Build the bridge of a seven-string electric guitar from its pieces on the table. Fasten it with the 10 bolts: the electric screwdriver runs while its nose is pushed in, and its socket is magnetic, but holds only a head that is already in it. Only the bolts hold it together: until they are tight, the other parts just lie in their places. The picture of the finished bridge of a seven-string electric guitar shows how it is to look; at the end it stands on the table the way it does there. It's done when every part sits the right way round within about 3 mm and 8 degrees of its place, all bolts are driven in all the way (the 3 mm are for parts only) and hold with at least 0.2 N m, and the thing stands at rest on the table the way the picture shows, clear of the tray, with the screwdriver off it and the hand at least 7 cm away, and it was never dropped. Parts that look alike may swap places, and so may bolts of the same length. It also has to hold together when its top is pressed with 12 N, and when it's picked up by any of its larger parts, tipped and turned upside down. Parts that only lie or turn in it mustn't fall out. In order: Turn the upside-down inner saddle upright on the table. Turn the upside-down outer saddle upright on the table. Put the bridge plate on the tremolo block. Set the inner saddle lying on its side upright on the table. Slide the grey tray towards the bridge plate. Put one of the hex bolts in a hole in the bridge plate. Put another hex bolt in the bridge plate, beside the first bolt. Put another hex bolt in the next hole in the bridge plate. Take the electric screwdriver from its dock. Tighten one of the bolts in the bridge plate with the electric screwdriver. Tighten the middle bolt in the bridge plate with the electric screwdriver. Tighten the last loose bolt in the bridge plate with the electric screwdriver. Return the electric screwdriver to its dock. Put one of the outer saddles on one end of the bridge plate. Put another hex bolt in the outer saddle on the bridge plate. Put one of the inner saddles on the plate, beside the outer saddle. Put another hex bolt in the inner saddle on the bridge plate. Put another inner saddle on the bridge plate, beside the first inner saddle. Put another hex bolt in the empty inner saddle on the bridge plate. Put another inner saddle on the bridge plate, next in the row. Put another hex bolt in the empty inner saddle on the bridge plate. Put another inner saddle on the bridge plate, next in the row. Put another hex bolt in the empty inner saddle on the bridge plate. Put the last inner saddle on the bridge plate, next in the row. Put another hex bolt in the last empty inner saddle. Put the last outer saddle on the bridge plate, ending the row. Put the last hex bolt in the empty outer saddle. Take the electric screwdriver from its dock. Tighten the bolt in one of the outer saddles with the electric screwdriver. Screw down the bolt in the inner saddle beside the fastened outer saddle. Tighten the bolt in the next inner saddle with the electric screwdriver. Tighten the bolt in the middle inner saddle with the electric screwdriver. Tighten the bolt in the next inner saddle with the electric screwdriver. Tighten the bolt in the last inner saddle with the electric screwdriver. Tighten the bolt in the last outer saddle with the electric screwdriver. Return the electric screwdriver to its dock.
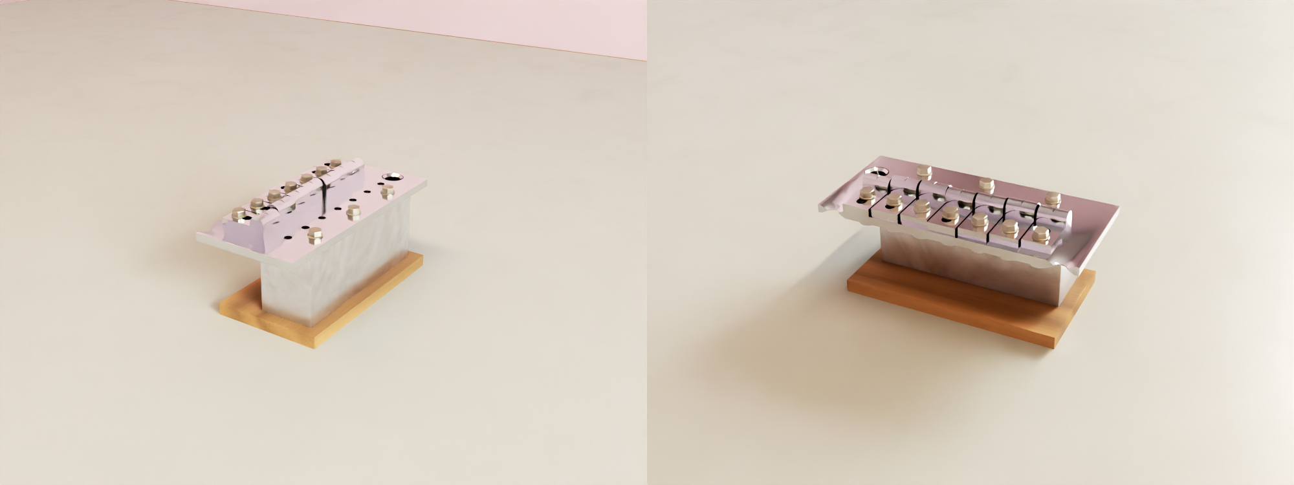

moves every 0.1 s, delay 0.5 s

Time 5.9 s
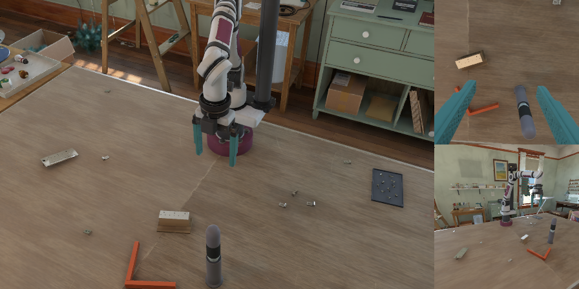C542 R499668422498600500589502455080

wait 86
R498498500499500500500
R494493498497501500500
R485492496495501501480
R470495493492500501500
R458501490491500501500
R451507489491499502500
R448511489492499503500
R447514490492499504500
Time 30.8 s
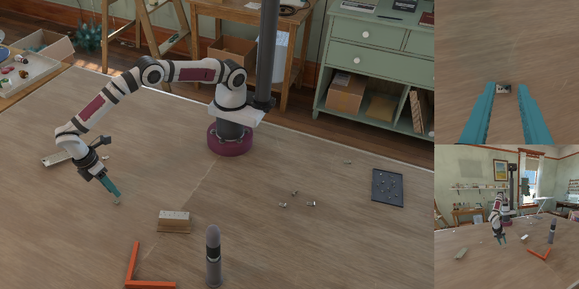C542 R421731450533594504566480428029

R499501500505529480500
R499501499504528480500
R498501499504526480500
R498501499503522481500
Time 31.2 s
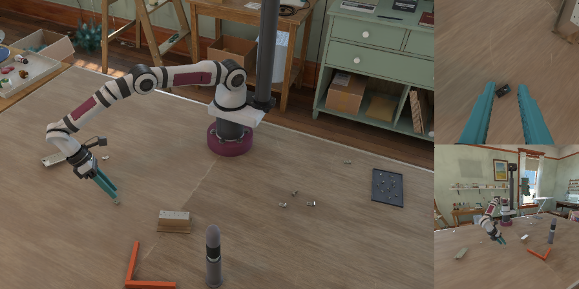C542 R421731449551585487519475405029

R499502500503518483500
R499505500502512488500
R498507500501507493500
R498506500500504496500
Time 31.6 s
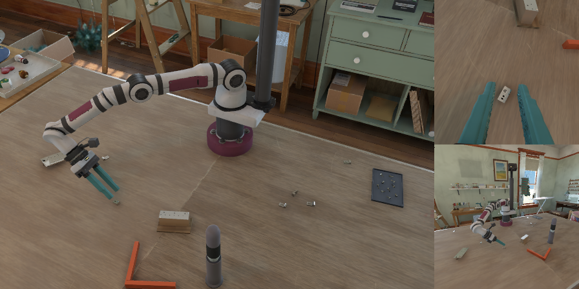C542 R420730448564570468470484406029

hold
hold
R500500500
hold
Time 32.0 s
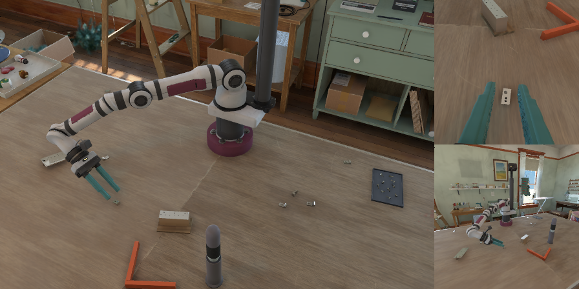C542 R419731447568556453444499417029

hold
hold
hold
hold
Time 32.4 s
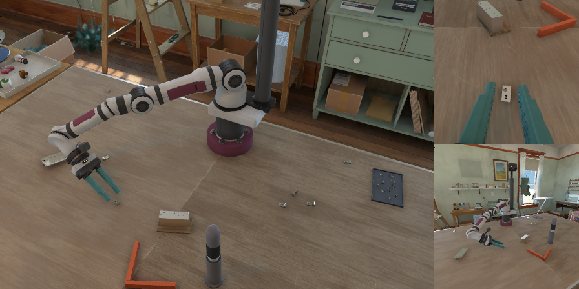C542 R418733447569553450441501419029

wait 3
R501502499
R502506498
R504510497500500501500
R505512496500501501500
R504510497
R502508498
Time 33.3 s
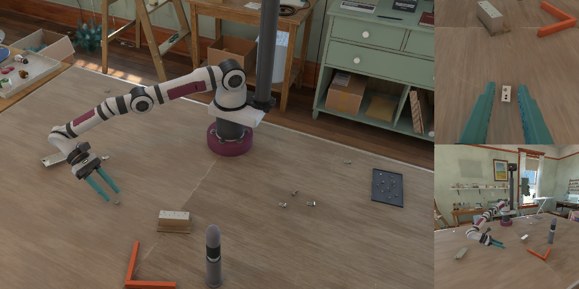C542 R418733447568553450441501419029

hold
R500503499500500500480
hold
hold
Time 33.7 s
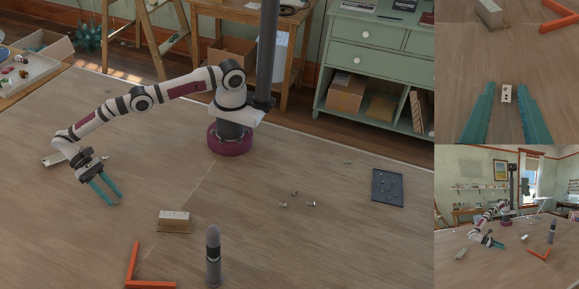C542 R420737446568553450440500420029

hold
hold
hold
hold
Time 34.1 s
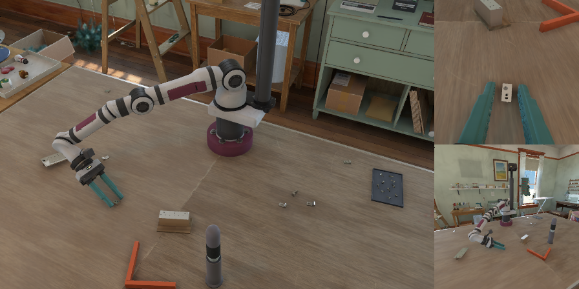C542 R420738445568553450440501420029

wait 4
R500499499
R500493499
R499487501506499502500
R498486504514499503500
R497490506522499505500
R496497508529499507500
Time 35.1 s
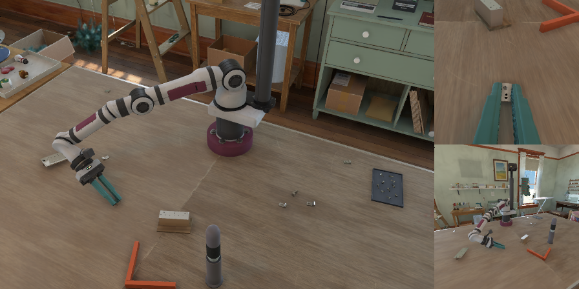C542 R420738446568553450440501420012

R496501509532500509500
R496502509533501511500
R496501509532503513500
R495501508531504515500
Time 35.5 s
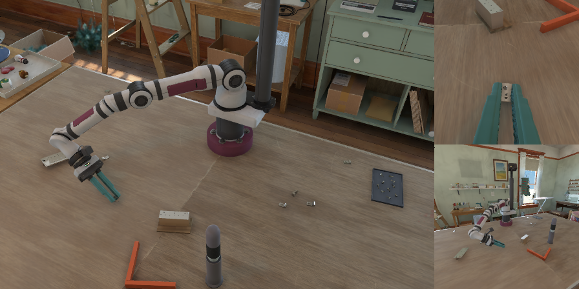C542 R420734446567559456441507420012

R495501508530504516500
R494501509530505518500
R494501509528505520500
R494501508527505522500
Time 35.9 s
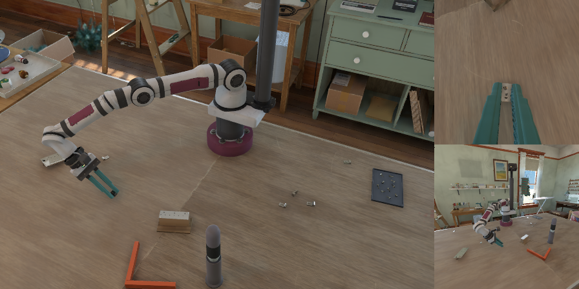C542 R419734449558580488438534430012

R493501508526504523500
R493501508524503525500
R493501507522502525500
R493501506520501525500
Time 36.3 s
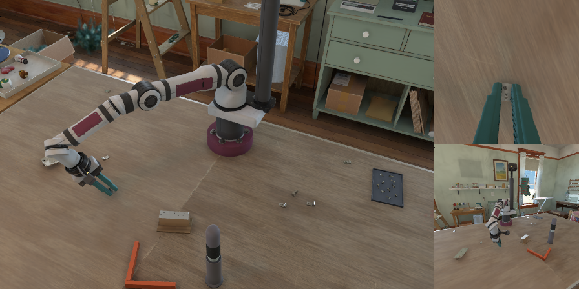C542 R417735451541589519426545450012

R494504505516499522500
R494506504512498518500
R496508503507499511500
R499508501
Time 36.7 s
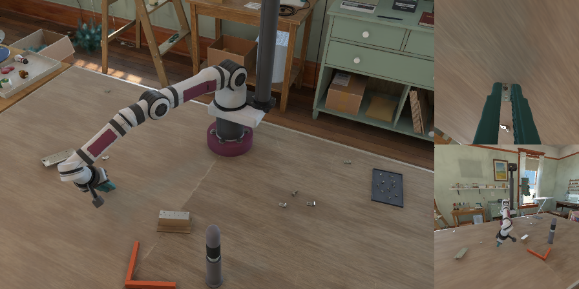C542 R413737455511583555408530475012

R500507500
R500505500
hold
hold
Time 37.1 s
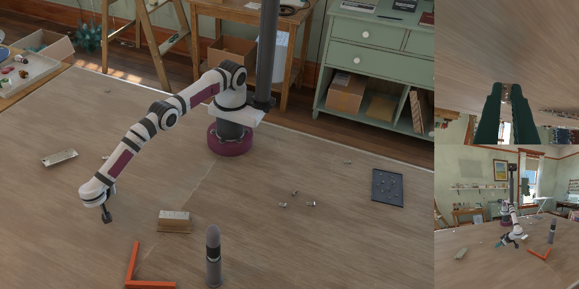C542 R410739458487567573402504479012

R500501500500500500500
hold
hold
hold
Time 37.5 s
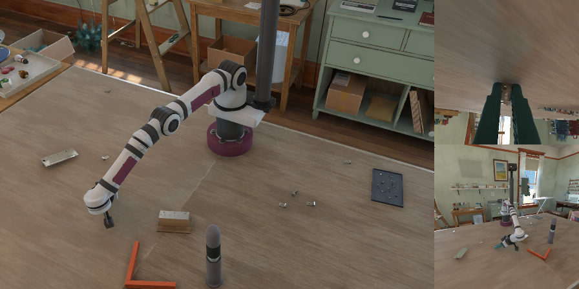C542 R410742458485565575402501479012

hold
hold
hold
R500501500500500500509
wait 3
R501499500
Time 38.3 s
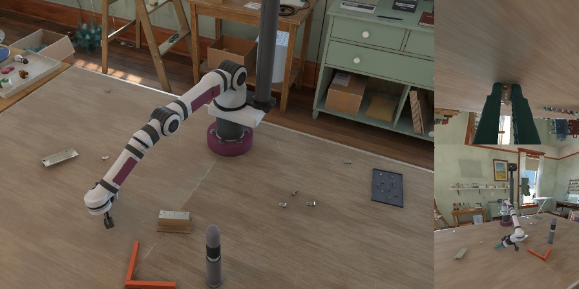C542 R410742458484564575402501479012

R501493498
R500486496500499498500
R501479496499496493500
R502475498498492487508
R502481501497486479500
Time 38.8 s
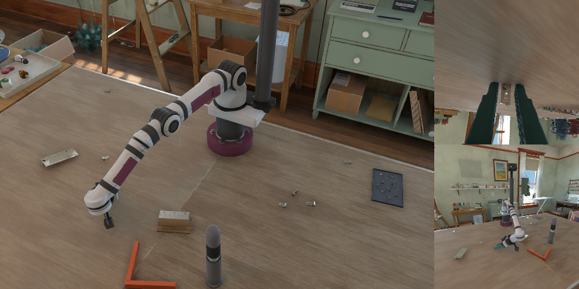C542 R410742458484564575402501479021

R501490503495482473500
R501494503494480471500
R502496502493478472500
R502498503491477473500
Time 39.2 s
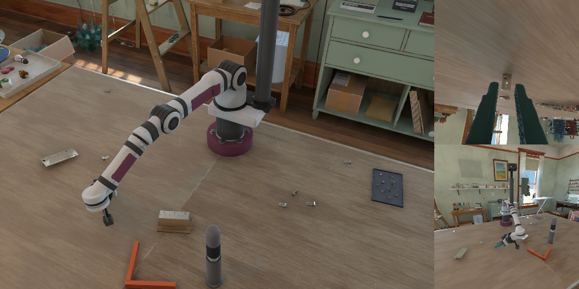C542 R410738457485565575403503477021

R502498502490477474500
R501498501488476476500
R500498501487475477500
R500498500486474479500
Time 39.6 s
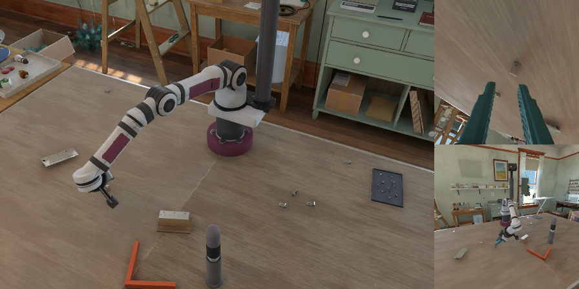C542 R411731457491573567416531455029

R501498500485473481500
R501498501484473482500
R500498501483473484500
R500499500482472487500
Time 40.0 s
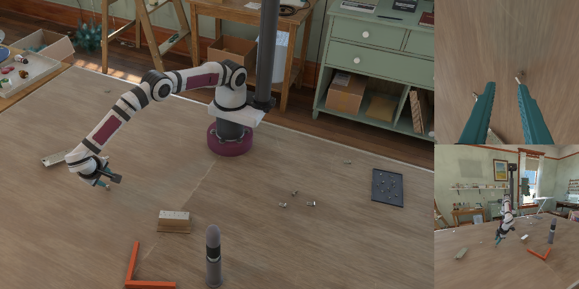C542 R413728459502585553460549423029

R500499500481471489500
R500499500480471490500
R499500500480471493500
R499500501479471496500
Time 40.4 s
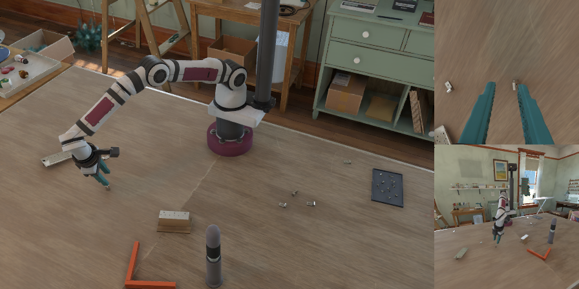C542 R414727460509592537502537407029

R499499501479471499500
R498499501479470502500
R499500501479470504500
R498500501479471507500
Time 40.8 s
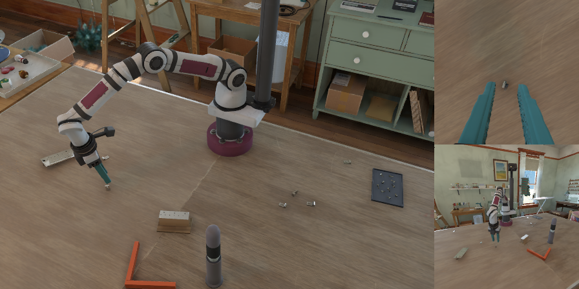C542 R413726462515598516547507412029

R498501502480472510500
R498503503482473512500
R497505504485474514500
R497505503488478514500
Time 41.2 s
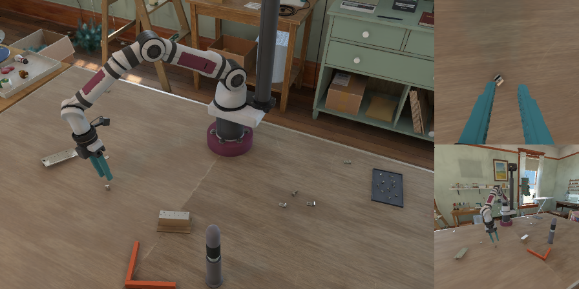C542 R412726463518598493580481442029

R498506503492483511500
R499508503495489507500
R500509502498494503500
hold
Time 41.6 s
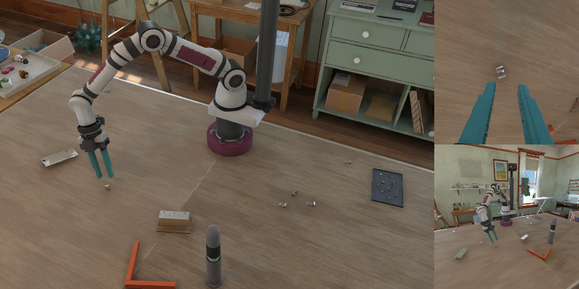C542 R410728464513594468598484493029

R499501500
R499500500
hold
hold
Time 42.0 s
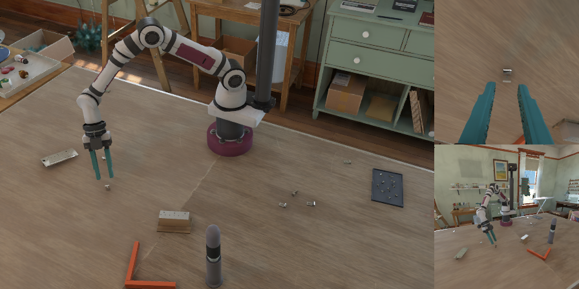C542 R408731466508590458598501520029

hold
hold
hold
hold
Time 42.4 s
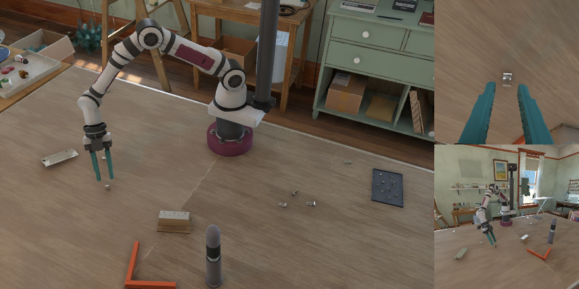C542 R408733466508590458598502522029

hold
R500502500
R501505499
R501509498500501501500
R501513497
R501515497
R501515497
R501512498
R500508499
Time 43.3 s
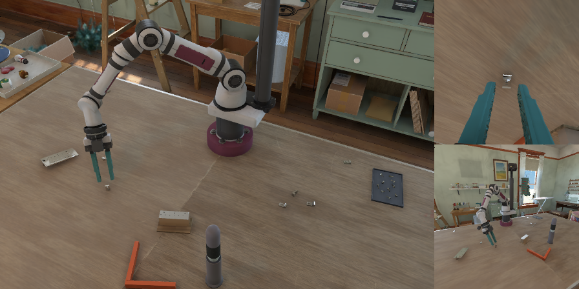C542 R408734466508591458598502522029

R500505499
hold
R500502499500501500481
hold
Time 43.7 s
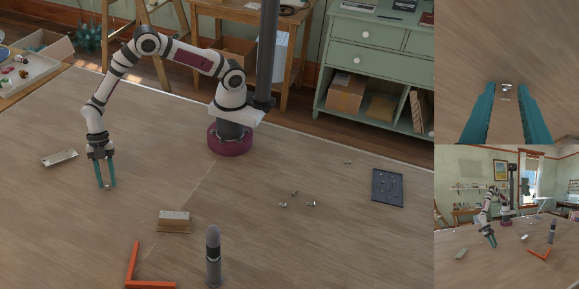C542 R409741464507591458598502521029

hold
R500502499499500501500
hold
R500502500500500500497
hold
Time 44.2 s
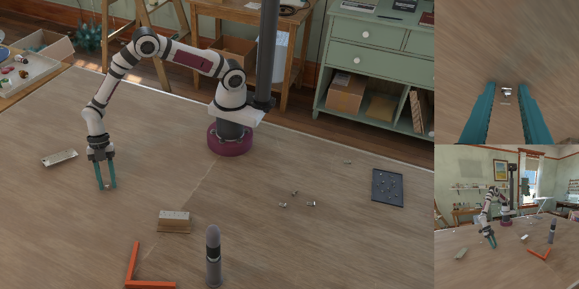C542 R409742464507591458598502521029

hold
R500502500500500501507
hold
R500502500500500500500
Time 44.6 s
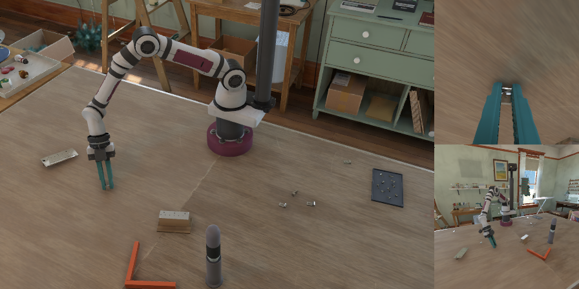C542 R409742464506590457598503521012

hold
hold
hold
hold
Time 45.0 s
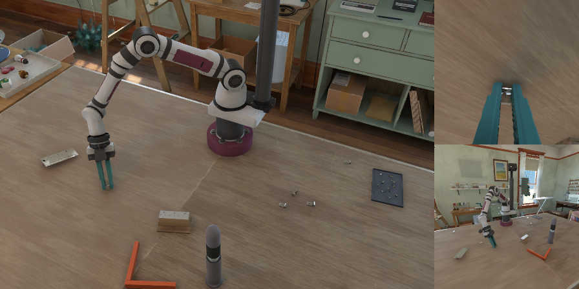C542 R409742464506590458598503521012

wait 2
R500500500
R500492500
R500485499500503498500
R501484498498512494500
R502488498495520489500
R502493498493526485500
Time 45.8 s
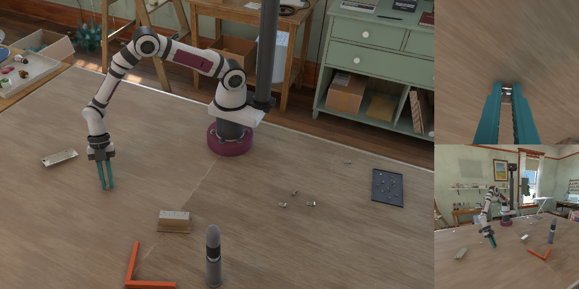C542 R409742464506590457598503521012

R501496498493529482500
R501498498493530481500
R501499497493530480500
R500499498493530479500
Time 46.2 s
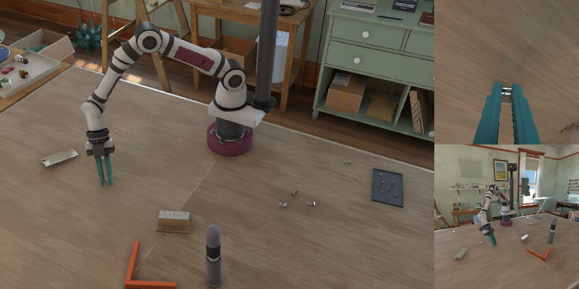C542 R409737464506590456599499513012

R500498498493529479500
R500498498492528478500
R500498497492527478500
R500499498492527477500
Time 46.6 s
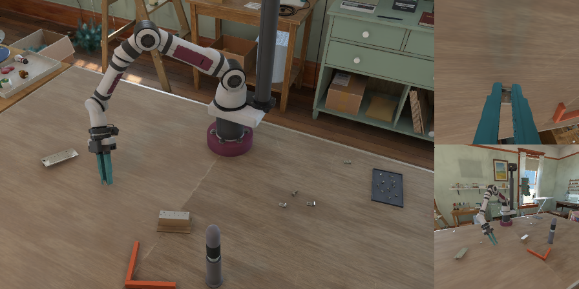C542 R411735463507583444593474473012

R500499499492527477500
R500498499492527476500
R499498499492526476500
R500499498491525476500
